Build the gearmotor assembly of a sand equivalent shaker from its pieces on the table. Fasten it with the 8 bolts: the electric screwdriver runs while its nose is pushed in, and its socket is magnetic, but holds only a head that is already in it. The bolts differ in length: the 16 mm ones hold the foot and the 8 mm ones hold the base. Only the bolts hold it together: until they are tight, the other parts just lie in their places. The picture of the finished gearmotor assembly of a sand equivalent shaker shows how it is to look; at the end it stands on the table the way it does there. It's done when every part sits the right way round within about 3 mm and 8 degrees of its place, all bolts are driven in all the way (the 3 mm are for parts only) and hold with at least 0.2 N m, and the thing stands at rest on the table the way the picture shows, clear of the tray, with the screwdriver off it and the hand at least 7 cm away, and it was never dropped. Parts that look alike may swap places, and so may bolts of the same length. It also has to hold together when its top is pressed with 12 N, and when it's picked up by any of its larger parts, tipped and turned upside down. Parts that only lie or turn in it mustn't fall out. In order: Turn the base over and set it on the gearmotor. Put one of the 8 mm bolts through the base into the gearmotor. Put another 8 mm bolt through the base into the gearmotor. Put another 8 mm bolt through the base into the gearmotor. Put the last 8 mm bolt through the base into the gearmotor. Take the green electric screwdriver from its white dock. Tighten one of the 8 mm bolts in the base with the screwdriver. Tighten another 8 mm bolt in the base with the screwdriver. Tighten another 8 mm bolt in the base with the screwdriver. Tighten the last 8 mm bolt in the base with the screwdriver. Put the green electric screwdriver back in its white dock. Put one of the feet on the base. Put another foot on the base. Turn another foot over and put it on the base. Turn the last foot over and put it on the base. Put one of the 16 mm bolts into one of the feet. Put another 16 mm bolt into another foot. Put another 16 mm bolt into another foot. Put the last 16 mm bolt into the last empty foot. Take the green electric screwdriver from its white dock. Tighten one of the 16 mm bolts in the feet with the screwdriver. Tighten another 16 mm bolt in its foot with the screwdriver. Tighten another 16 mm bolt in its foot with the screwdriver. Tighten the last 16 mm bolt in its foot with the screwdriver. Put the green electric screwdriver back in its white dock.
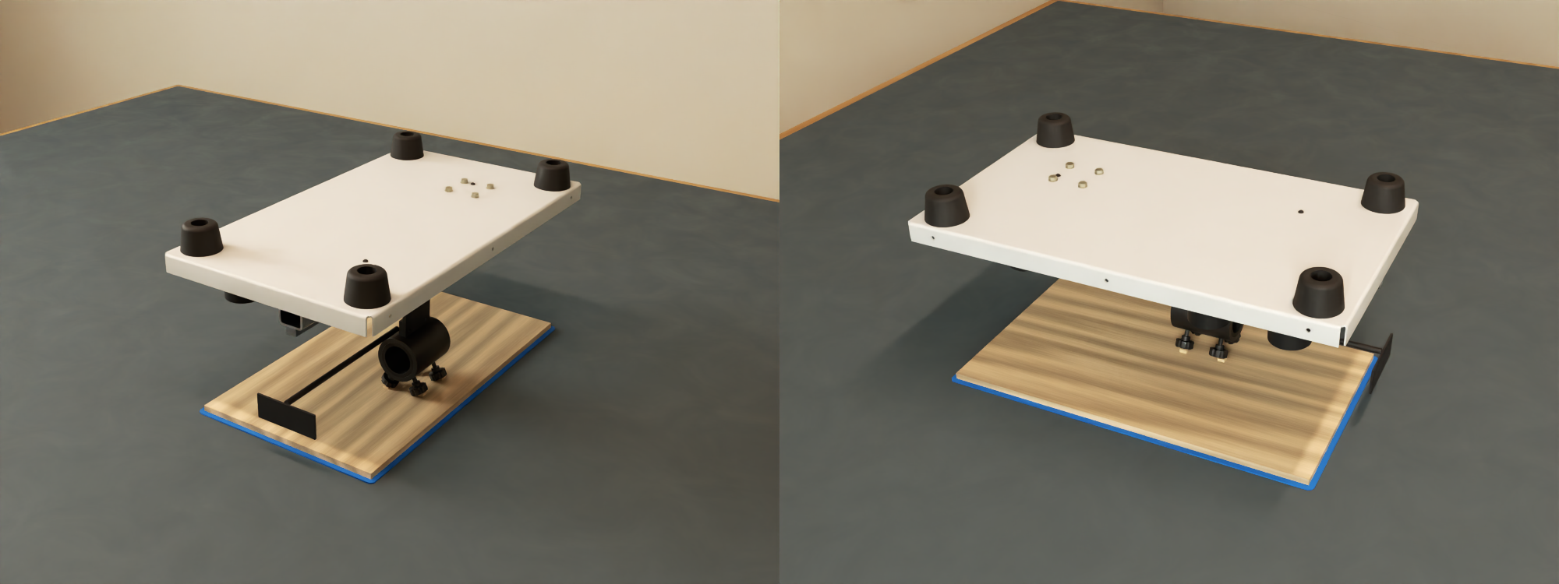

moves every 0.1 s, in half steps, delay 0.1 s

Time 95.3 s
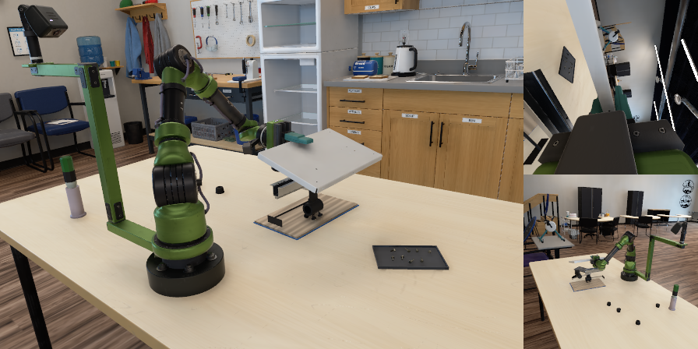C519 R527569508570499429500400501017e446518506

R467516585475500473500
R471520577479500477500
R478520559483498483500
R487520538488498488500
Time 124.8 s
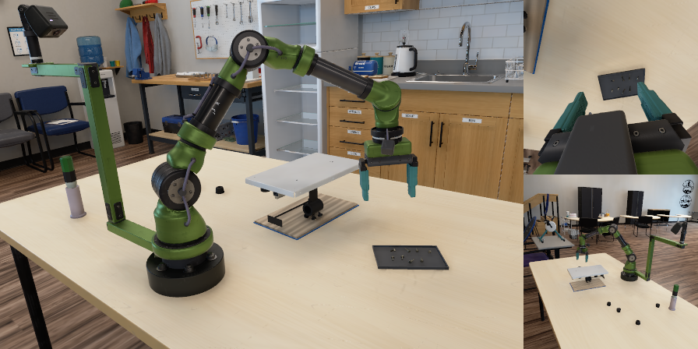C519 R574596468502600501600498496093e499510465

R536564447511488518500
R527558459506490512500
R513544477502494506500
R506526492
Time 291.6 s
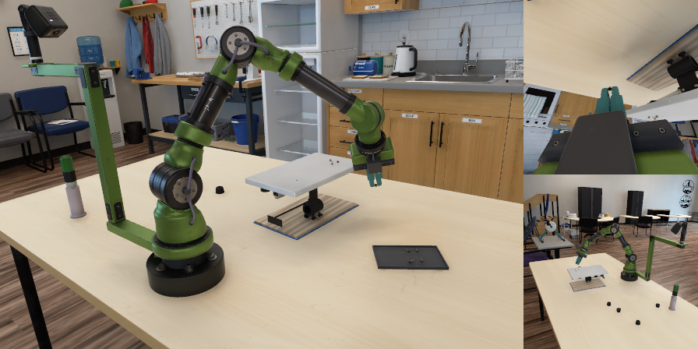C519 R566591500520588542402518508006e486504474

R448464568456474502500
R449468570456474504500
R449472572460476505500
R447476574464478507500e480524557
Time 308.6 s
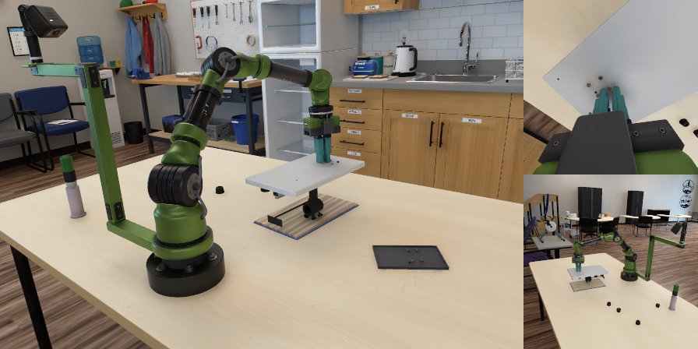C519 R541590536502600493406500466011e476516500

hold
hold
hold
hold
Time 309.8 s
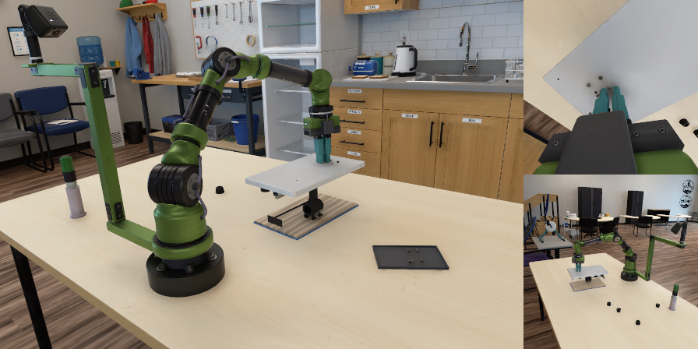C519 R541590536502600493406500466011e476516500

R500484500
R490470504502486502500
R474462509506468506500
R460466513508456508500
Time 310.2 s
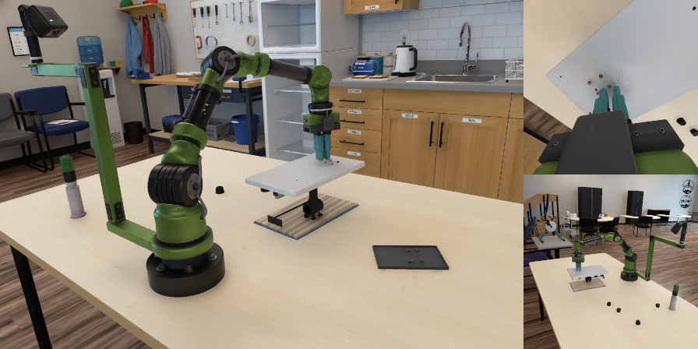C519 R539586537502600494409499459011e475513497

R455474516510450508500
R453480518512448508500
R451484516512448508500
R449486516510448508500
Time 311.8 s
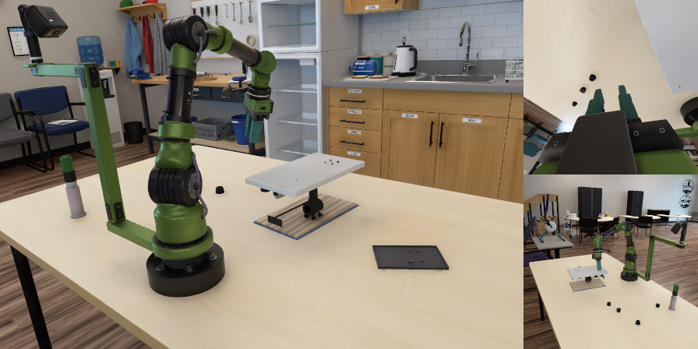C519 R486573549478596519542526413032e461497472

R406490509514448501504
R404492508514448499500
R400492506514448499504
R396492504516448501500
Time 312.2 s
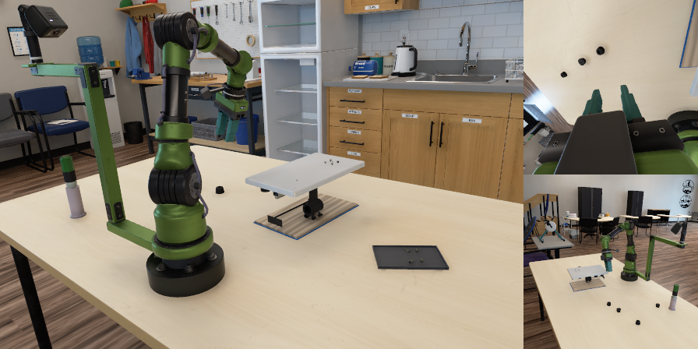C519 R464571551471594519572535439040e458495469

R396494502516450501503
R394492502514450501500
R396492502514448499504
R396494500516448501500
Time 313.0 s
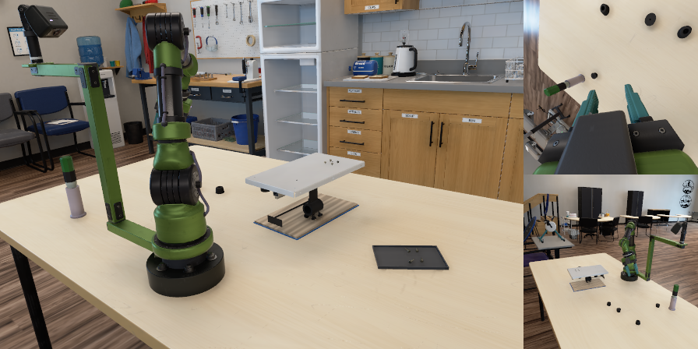C519 R418568552457589513590541517054e453496470

R410498493518448503500
R412500493518450503500
R416500493518450503500
R420502491518450503500
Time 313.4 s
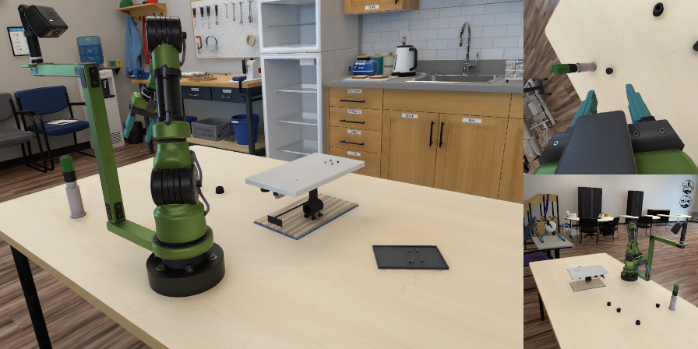C519 R398567550451587507575538555054e450497476

R422502491520450505505
R424502489520452507500e481512525
R424502489520452507500
R426506489522452507500
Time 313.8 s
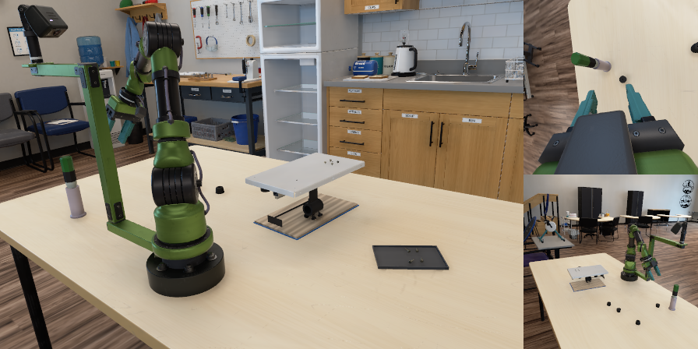C519 R380568548446584500546529584054e446500482

R429508487522450507505
R431508487522452507497
R431510487522452509500
R431516487522452511500
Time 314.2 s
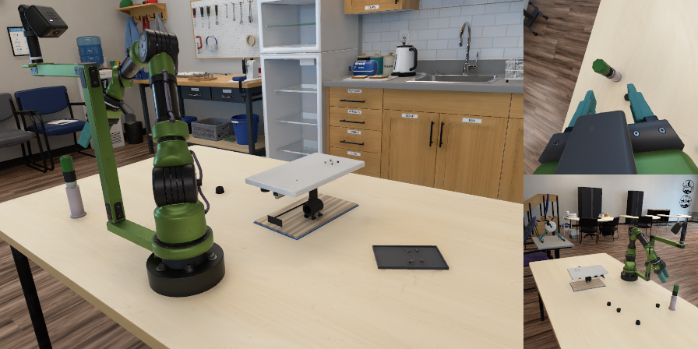C519 R364569545443582494510515598059e443505489

R431524487522454511500
R442538488516466509500
R460552491508482506500
R476548495504494502500
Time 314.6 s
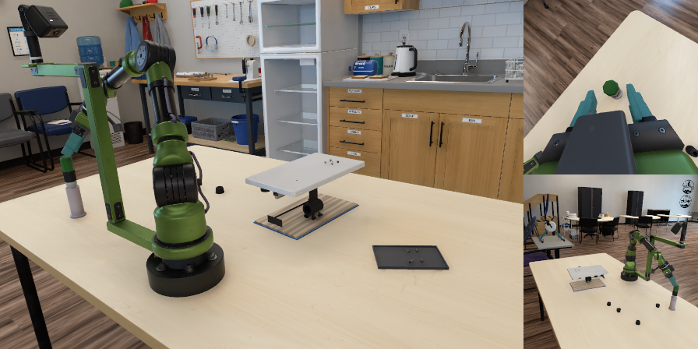C519 R350576542440579487480501598056e438511497

R486534497
R494518498500500500500
hold
hold
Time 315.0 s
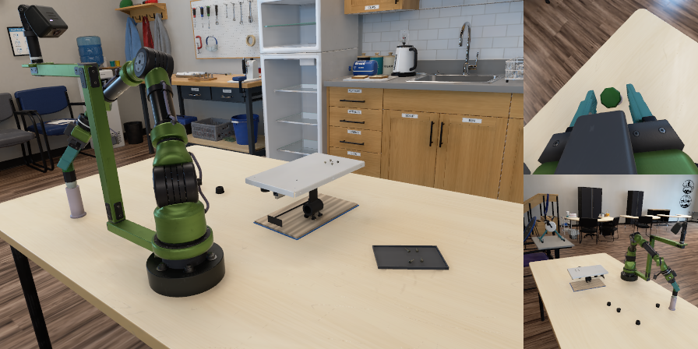C519 R348583542440579487478500598056e437513499

hold
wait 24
R498504500
R496510500
R494518498
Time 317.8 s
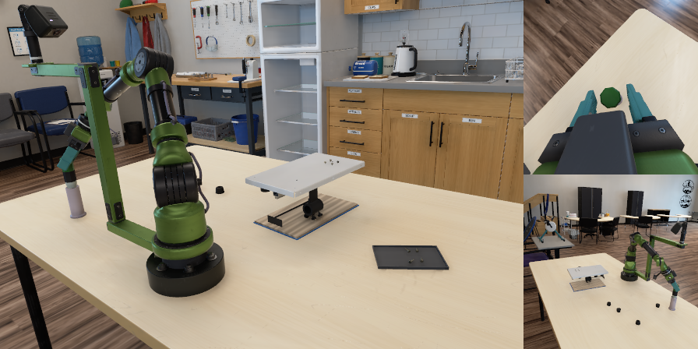C519 R347583542440579487479500598056e437513499

R492522498500502500500
R492522498
R494520498e502510512
R494516500
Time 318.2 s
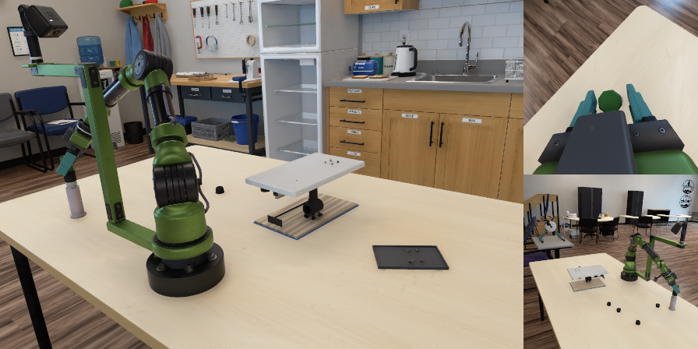C519 R346588541440579488479500598056e436515501

R496510500
R498506500
hold
hold
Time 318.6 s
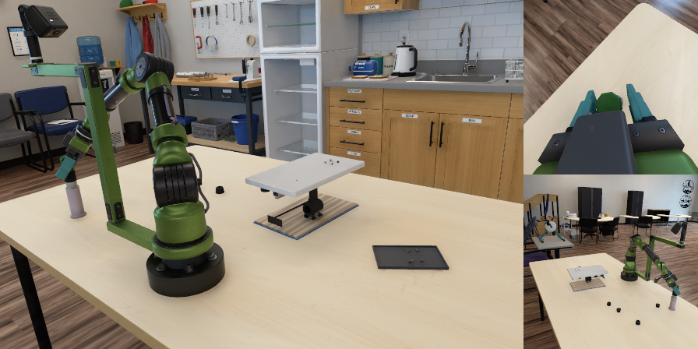C519 R345590541440579488480500598056e436516502

R500500500500500500460
R500500500500500500460
R500500500500500500460
hold
R500500500500500500460
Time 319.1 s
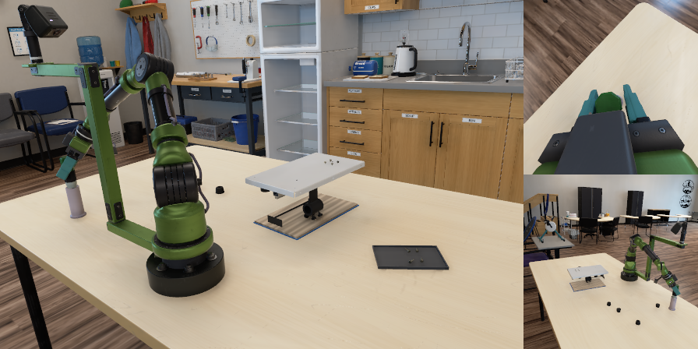C519 R345590541440579488480500598036e436516502

R500500500500500500490
R500500500500500500490
R500500500500500500490
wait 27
R500488500
R500474500
R500444500
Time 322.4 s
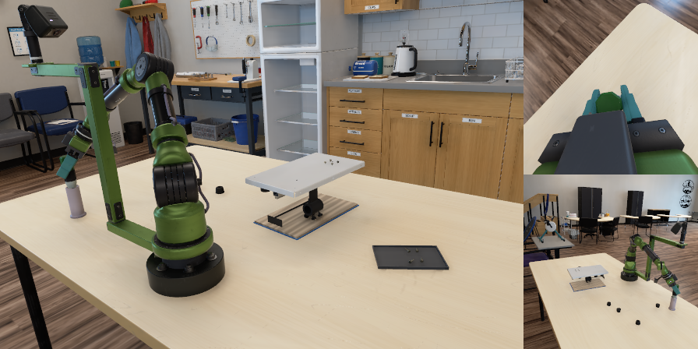C519 R345588541440579488480500598036e436515501

R500418500
R500404500
R500402500
R524416501500504500500
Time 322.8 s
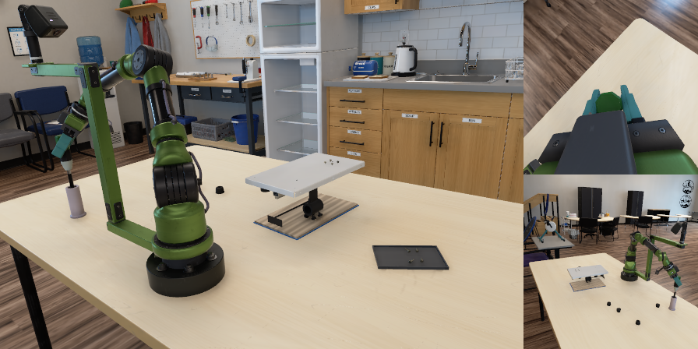C519 R345568541440579487479500598036e437511496

R558440502500510498500
R586462503498516496500
R600474504498520496500
R606486506500526494500
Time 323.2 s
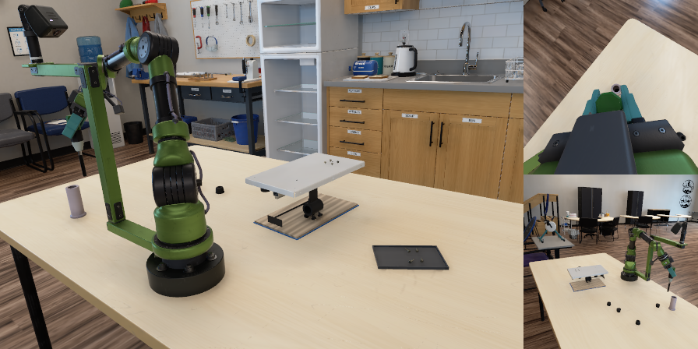C519 R365558542440580495493501600036e446502486

R606494508500528494500
R606496510498530494500
R608496508498530494500
R610498506498530494500
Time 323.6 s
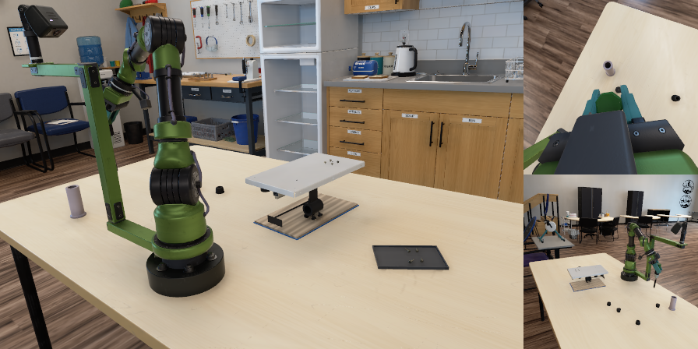C519 R385557544444582506513501599036e452496471

R610498508498530494500
R610494508498530496500
R608492506498528496500
R608492506498528496500
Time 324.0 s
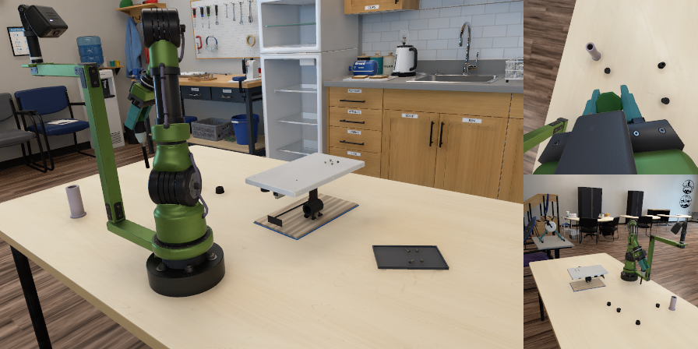C519 R409556545449584518535502594036e453493459

R610490506498528496500
R610488506498528496500
R608488504498528496500
R608490502498528496500
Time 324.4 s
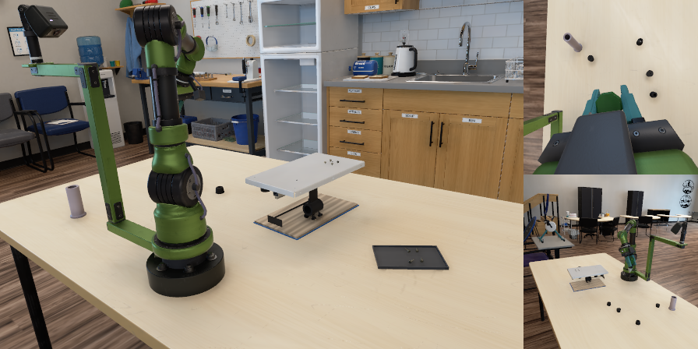C519 R434553546456586527554502584036e453493454

R606490500500526496500
R606488500500526496500
R608488500500528496500
R610488498500530498500
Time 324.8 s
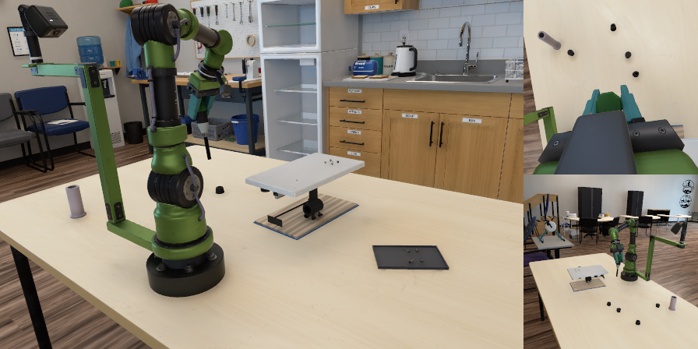C519 R457551546464587535570501571036e453493453

R610490496500530498500
R608490496502530498500
R608490494502530498500
R608492494502530498500
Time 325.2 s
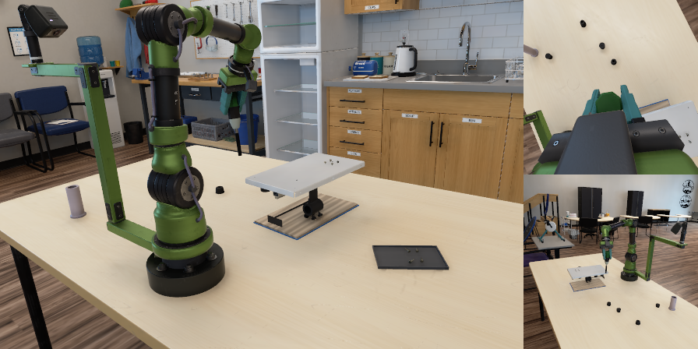C519 R482549545474587543585499553036e456493454

R608494494502532498500
R608492492504532500500
R610494490506532500500
R608494490508532500500
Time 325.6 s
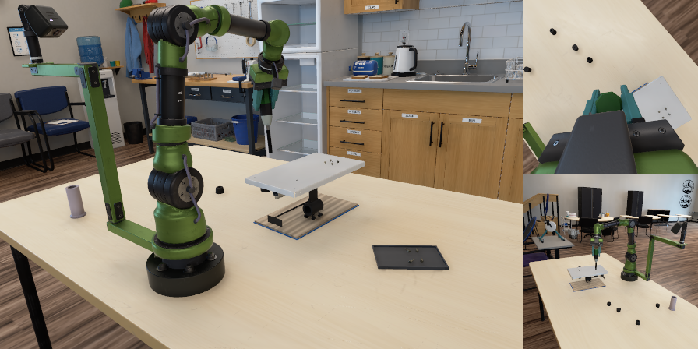C519 R506548544485585550595498531036e461494458

R606496488508534502500
R606500488508534502500
R608504488510532502500
R596508488510528502500
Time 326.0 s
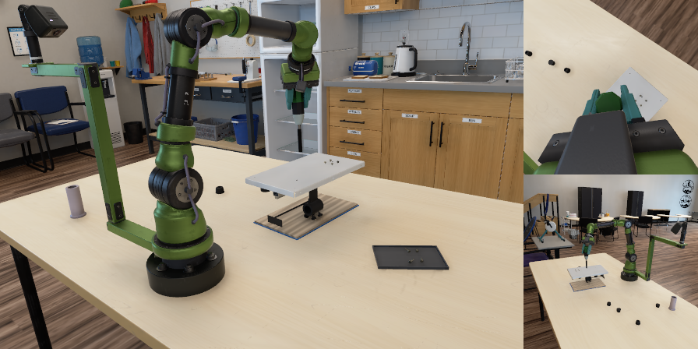C519 R530548541498582558600498507036e468495462

R576512491508524502500
R552516494506516502500
R530518497504510500500
R514516499
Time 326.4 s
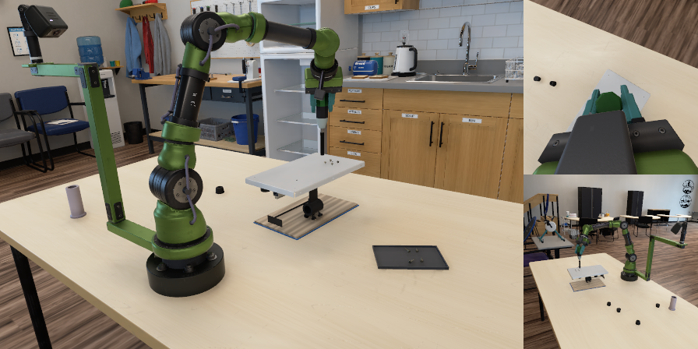C519 R543552540505579561600499493036e473497464

R504514500
R500508498
hold
hold
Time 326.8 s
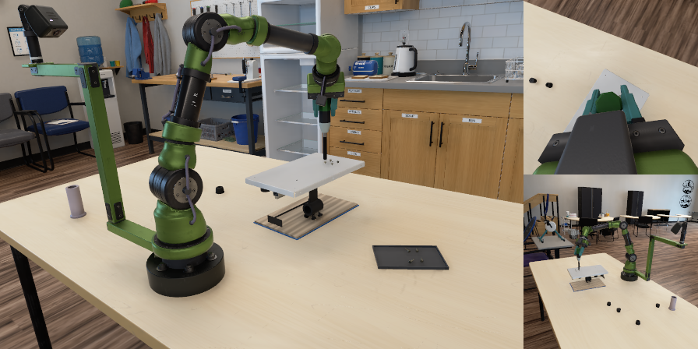C519 R543554539505579561600499493036e474497464

hold
hold
hold
hold
R500500500
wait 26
R500500500
R500502500
R500506500
R500506500
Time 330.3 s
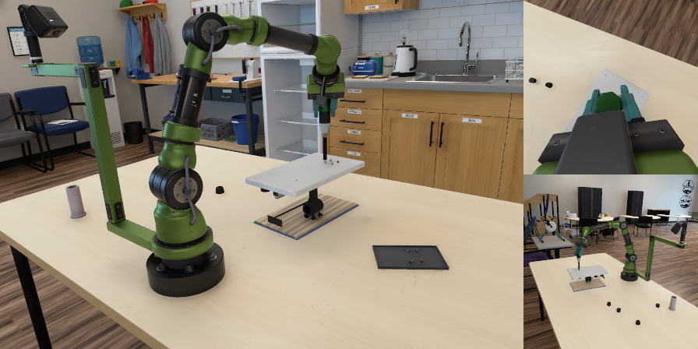C519 R543555540505579561600499493036e474497464

R500504500
R500502498
R500504498
R500504500
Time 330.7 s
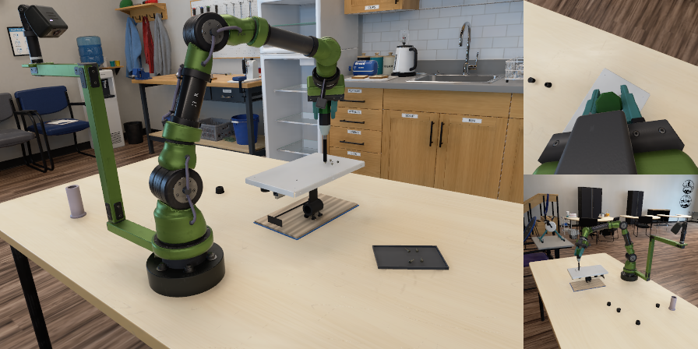C519 R543556539505579561600499493036e474497464

hold
R500508500
R500510500
R500510500
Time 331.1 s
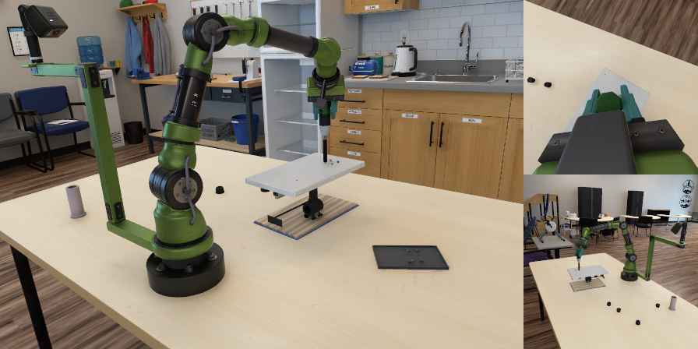C519 R543556539505579561600499493036e474497464

R498510500
R498514500
hold
R500512500
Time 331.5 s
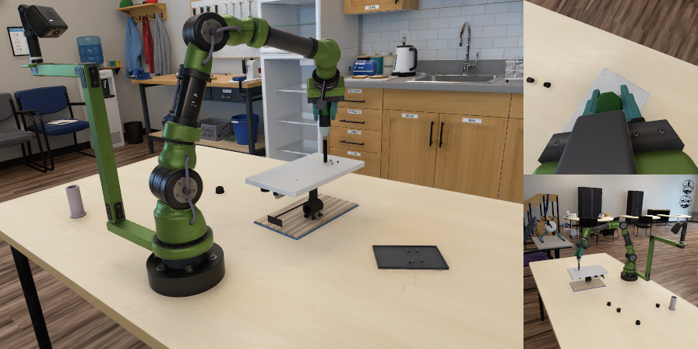C519 R543557539506579562600499493036e474497464

hold
hold
hold
hold
R500512502
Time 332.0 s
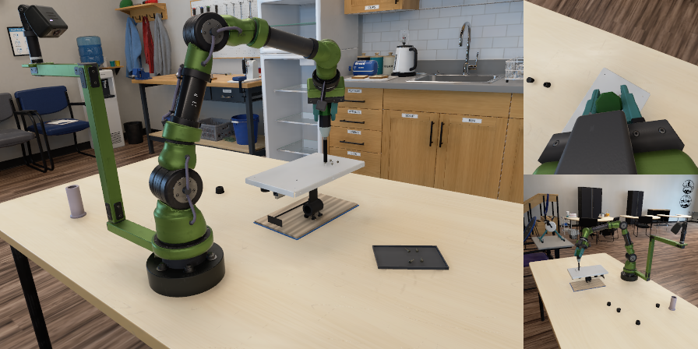C519 R543557539505579562600499493036e474497464

hold
hold
hold
R500512500
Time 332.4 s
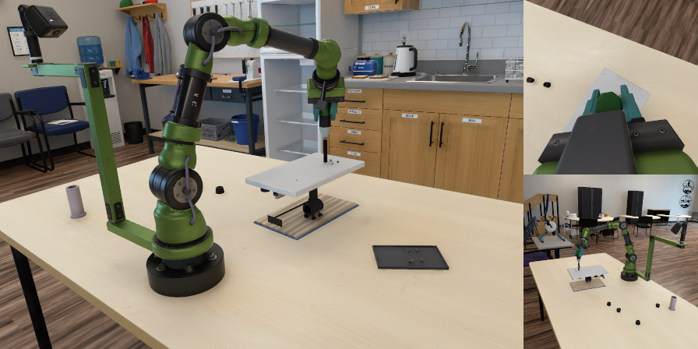C519 R543557539505579561600499493036e474497465

hold
R500514500
hold
hold
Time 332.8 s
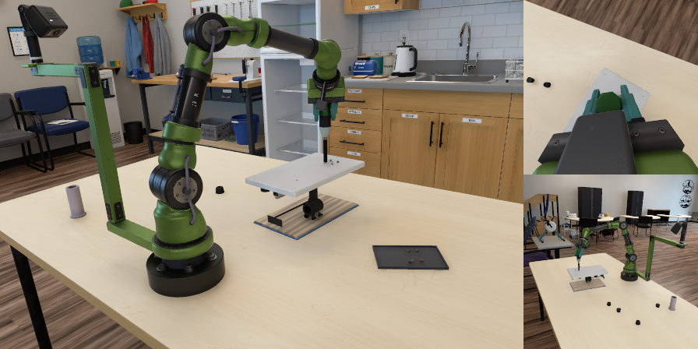C519 R543557539505579562600499493036e474497465

hold
hold
hold
hold
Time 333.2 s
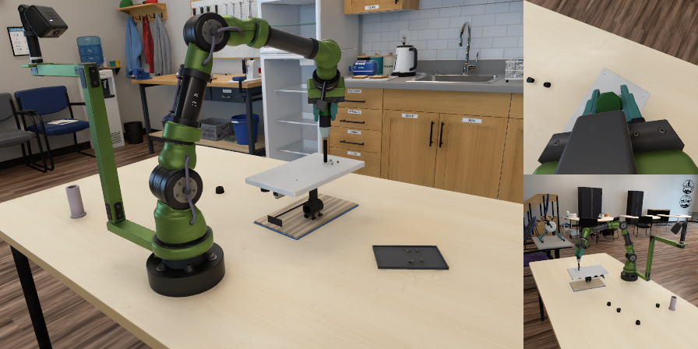C519 R543557539505579562600499493036e474497465

R498516500
hold
hold
hold
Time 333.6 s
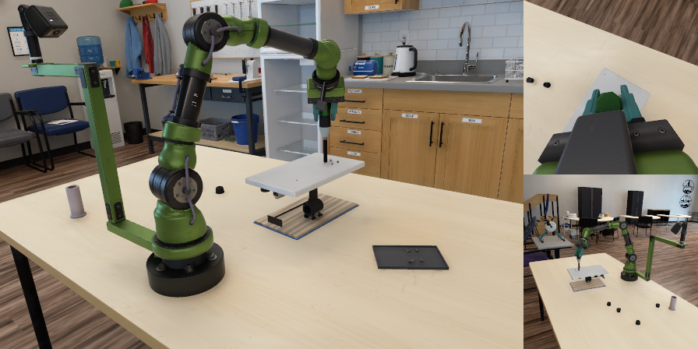C519 R543557539506578562600499493036e474497464

hold
hold
hold
hold
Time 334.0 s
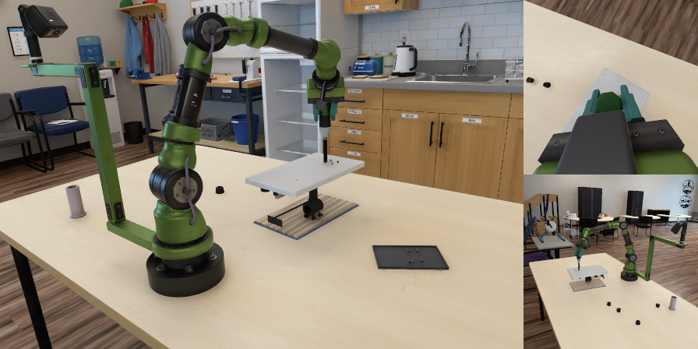C519 R543557539506578562600499493036e474497464

R500518502
hold
hold
hold
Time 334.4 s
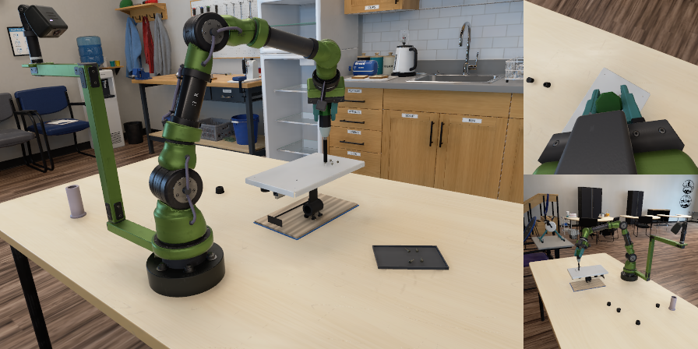C519 R543557539505579561600499493036e474497465

hold
hold
hold
hold
hold
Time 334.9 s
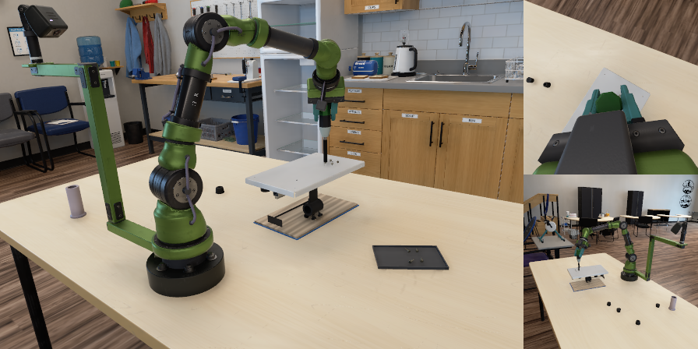C519 R543557539505579561600499493036e474497465

hold
hold
hold
hold
